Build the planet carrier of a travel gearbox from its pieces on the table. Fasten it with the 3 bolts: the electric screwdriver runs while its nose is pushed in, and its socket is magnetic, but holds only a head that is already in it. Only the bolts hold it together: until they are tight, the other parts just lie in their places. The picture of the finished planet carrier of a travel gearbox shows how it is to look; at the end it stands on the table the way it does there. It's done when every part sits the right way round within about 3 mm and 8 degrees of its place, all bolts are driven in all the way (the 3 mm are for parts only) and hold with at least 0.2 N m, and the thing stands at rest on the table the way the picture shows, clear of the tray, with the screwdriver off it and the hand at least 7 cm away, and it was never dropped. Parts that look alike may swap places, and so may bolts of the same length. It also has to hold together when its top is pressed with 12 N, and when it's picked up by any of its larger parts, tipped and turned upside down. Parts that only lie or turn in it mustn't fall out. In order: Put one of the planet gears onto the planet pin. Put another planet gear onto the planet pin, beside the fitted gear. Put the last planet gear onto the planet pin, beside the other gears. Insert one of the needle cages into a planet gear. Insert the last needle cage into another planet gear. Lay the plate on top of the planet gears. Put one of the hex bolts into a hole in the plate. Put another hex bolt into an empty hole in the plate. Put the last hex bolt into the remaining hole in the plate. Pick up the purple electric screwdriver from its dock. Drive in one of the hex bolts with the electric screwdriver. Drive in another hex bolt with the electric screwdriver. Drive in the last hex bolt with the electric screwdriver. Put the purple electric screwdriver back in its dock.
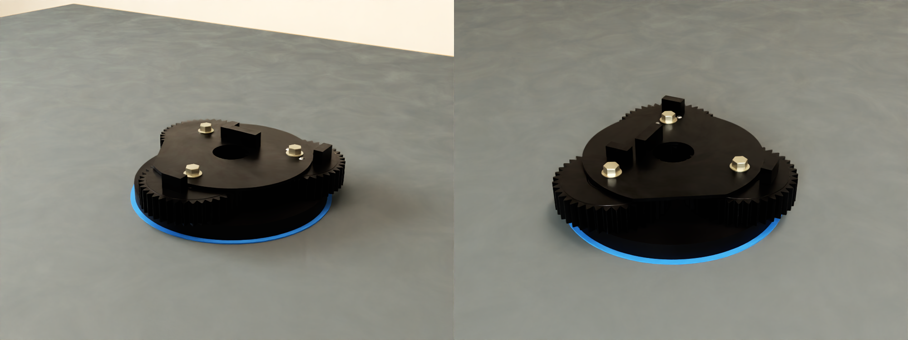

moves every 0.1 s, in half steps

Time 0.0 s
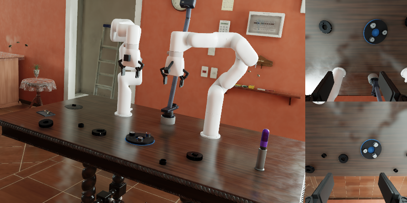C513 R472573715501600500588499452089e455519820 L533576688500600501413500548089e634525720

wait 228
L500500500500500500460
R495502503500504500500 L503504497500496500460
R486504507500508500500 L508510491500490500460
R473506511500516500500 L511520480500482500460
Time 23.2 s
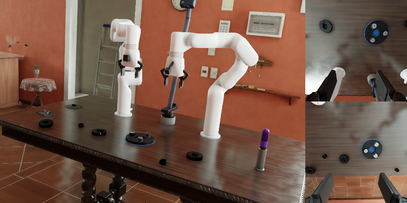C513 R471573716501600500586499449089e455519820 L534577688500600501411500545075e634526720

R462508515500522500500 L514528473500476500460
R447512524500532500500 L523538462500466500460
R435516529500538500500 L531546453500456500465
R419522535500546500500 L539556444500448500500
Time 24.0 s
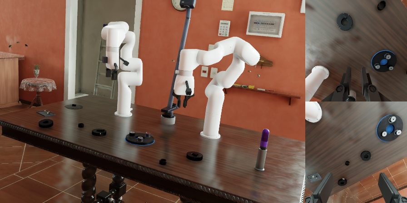C513 R441581729501600500541499409089e454522835 L547599666500600501403500478022e634524726

R404522540500554500500 L544574430500436500500
R404524540502554501500 L543572432498436499500
R406524542502554501500 L546570429497436500500
R414524541500550500500 L547568430499436502500
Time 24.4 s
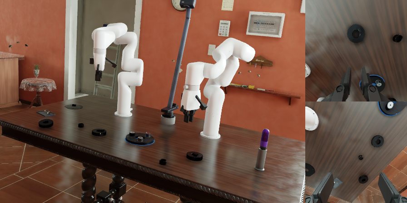C513 R421586738501600500501500400089e456523839 L556614651500600501424501435022e623521727

R424518536499544502500 L548566433499438502500
R437514529500538503500 L540564439497444500500
R450510523502530501500 L536562444497450500500
R465508518500522500500 L524556455497460500500
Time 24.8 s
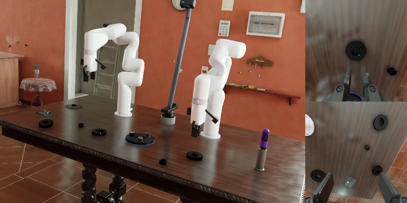C513 R408589744501600500475500403089e458523838 L564627639500600501453501411022e607519722

R475506511500516500500 L517550467497472500500
R486504507 L508542481497484500500
R492502504500504503500 L505534491499492502500
R496498502499502502500 L500522497
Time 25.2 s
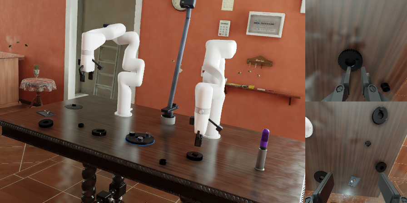C513 R403590747500600499465500406089e459523838 L567637633499600501471501404022e593520718

L498512499
L497504497
L497502500
hold
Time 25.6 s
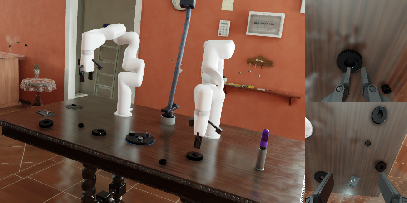C513 R403590747500600499465499406089e459523838 L567639633499600501471500404022e591521718

hold
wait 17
L500502500
L501512498500502500500e480504499
L503524500500504500500
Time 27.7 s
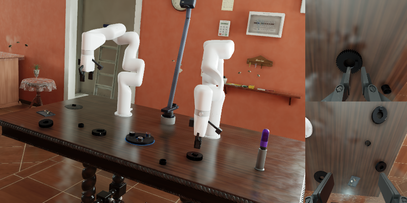C513 R403590747500600499465499406089e459523838 L567640633499600501471500404022e590521718

L501536498498506499500
L503546497
L500544500500502500500
L503532500
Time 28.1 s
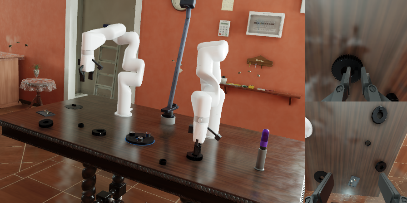C513 R403590747500600499465499406089e459523838 L567648632500600500468500405022e581524714

L500518500500502500500
L498510499
L498504499
L500502500
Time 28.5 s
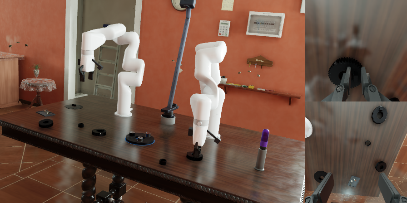C513 R403590747500600499465499406089e459523838 L567651632500600500467500406022e579525713

hold
L500500500500500500478
hold
hold
hold
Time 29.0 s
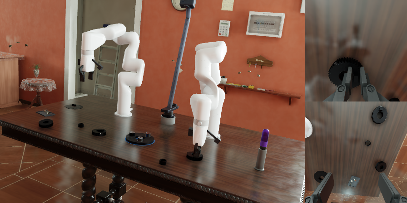C513 R403590747500600499465499406089e459523838 L567651632500600500467500406017e579525713

hold
hold
hold
hold
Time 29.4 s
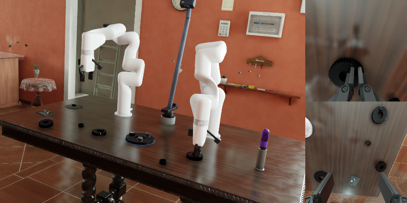C513 R403590747500600499465499406089e459523838 L567651632500600501467500406008e579525713

hold
hold
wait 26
L500490500
L500478500
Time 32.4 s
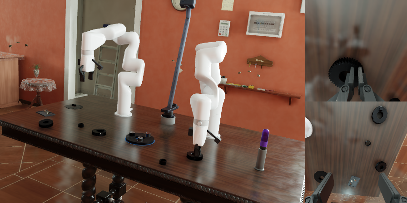C513 R403590747500600499465499406089e459523838 L568651633500600501467501405008e580525713

L494456498499498502500
L491434498500496500500
L484430507500490500500
L478434518502484501500
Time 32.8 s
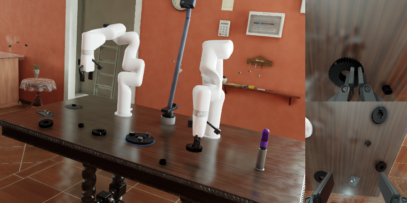C513 R403590747500600499465499406089e459523838 L565639634500600500472500404008e589521718

L462450533502474501500
L450468545502464501500
L433482559502456501500
L425490560500448500500
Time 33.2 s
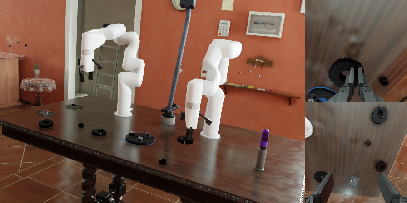C513 R403590747500600499465499406089e459523838 L556634642500600500496500400008e602519721

L417494563502446501500
L416496568503446500500
L416494568502444501500
L414494566502444501500
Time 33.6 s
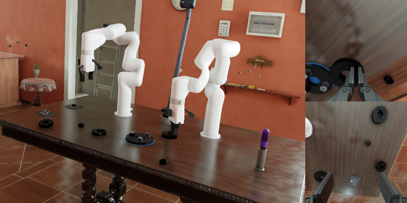C513 R403590747500600499465499406089e459523838 L536633659500600500541500409008e601519723

L419494563502444501500
L417492563502444501500
L419492563500444500500
L420496566502444501500
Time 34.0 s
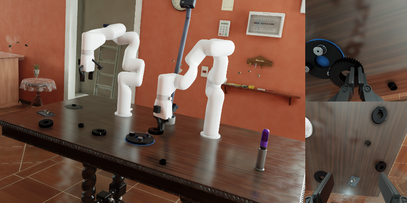C513 R403590747500600499465499406089e459523838 L519633673501600501575500433008e595519725

L420496566500446503500
L417496566500444503500
L414494566499444502500
L419496560500446500500e448512525
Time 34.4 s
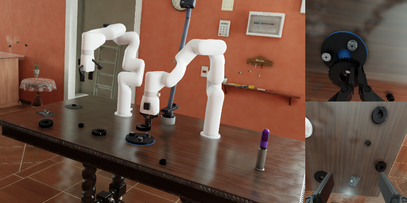C513 R403590747500600499465499406089e459523838 L502633687501600500595500469008e587520727

L426494555502450501500
L434494552500456503500
L447502542499464502500
L462516536499474502500
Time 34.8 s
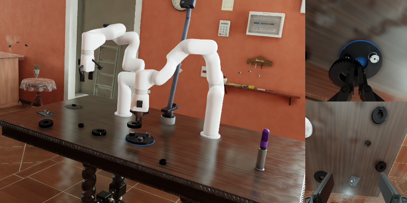C513 R403590747500600499465499406089e459523838 L489634697501600501600499499008e577523732

L480522518499484502500
L491522505500492503500
L497516500
L501510498
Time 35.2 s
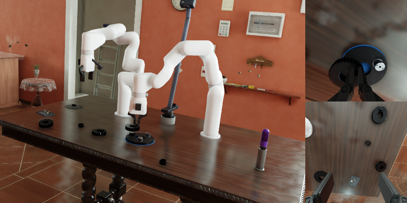C513 R403590747500600499465499406089e459523838 L487639699500600501600500505008e573525734

L501502498
hold
hold
hold
L500496500
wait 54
L500498500
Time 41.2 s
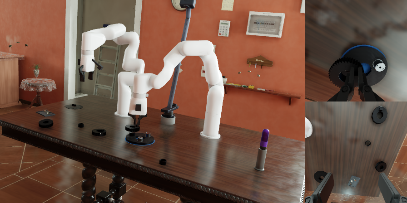C513 R403590747500600499465499406089e459523838 L487639699500600501600500505008e573525734

L503502500497500503500
L504506501499500504500
L503506500499500504500
L501506498499500507500
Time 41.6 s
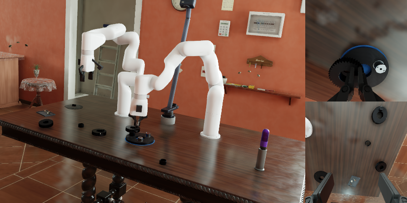C513 R403590747500600499465499406089e459523838 L488641699497600500600503505008e573525734

L503508500500500510500
L504506501498500512500
L504504501498500512500
L503504503498500509500
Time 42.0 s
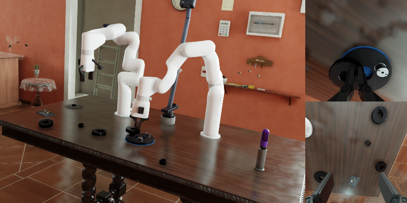C513 R403590747500600499465499406089e459523838 L489643699490600500599510504008e575524733

L500502500
hold
L498498499
L498498499
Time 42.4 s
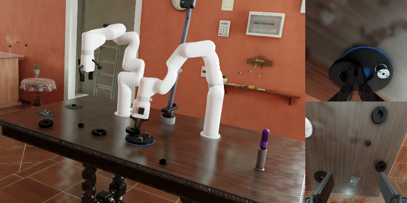C513 R403590747500600499465499406089e459523838 L489644699489599499599511505008e575524733

L496498499
L494496498500500500500
L496498499501500496500
L496496499500500490500
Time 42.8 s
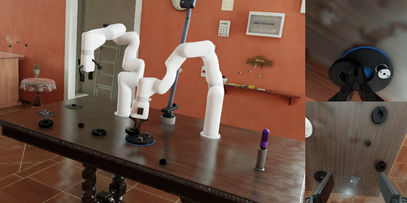C513 R403590747500600499465499406089e459523838 L488644699491600500599509505008e573525734

L496498499499500489500
L497498500500500490500
L498502499499500494500
L500506500
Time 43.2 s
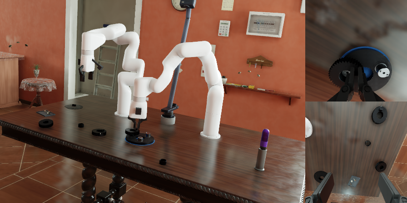C513 R403590747500600499465499406089e459523838 L488645699499600500600501505008e570526734

L501508498
L501508498500500500500
L500508500
L500508500
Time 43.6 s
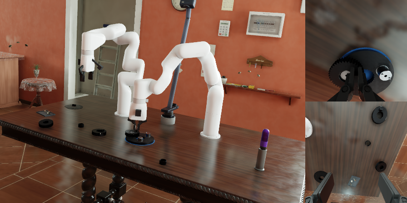C513 R403590747500600499465499406089e459523838 L488647699499600500600501504008e568527735

L500506500
L500502500
L500500500
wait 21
L500504500500500500514
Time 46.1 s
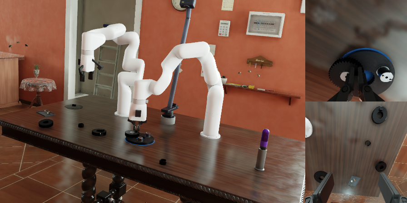C513 R403590747500600499465499406089e459523838 L488648699499600500600501505008e568528735

L500504500500500500509
hold
hold
hold
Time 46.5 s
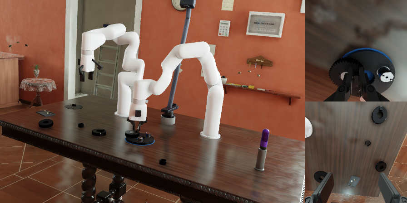C513 R403590747500600499465499406089e459523838 L487648699499600500600501505016e568528735

hold
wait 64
R503504497500504500460 L500498500
R505508491500508500460 L501486498
R513514485500516500460 L501466496
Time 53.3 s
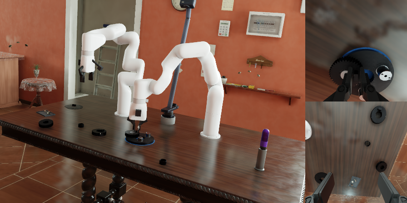C513 R404591746500600499463499407088e459522838 L488647699499600500600501505017e568527735

R518518478500524500460 L504444493
R524526471500532500460 L514434480
R531534463500542500460 L527426460
R537540455500550500461 L543432442
